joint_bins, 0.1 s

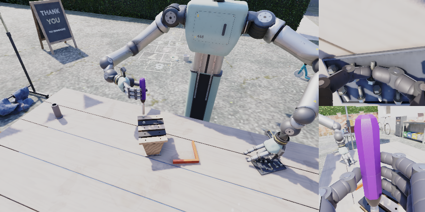R joints -1 49 6 95 -64 43 115, 498 -260 291, 34 94 -1, 94 -34 0, 21, tips 0 -21 145, 23 18 146, 0 18 146, -23 18 146. L joints 54 64 -86 86 -55 -7 36, 463 407 6, 5 -13 -99, -32 94 -14, 0, tips 0 10 129, 23 -98 132, 0 -8 130, -23 -100 132. Torso joints 807. Base. Camera 1213 66 807, -75 -24 -61, -33 94 3

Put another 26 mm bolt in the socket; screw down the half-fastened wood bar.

128 128 128 128 128 128 128 12 128 128 128 128 128 128 128 128 128 128 128 128 129 129 129 130 126 128 129 0 128 127 127 128 129 128 128 129 128 128 130 129 128 128 128 128
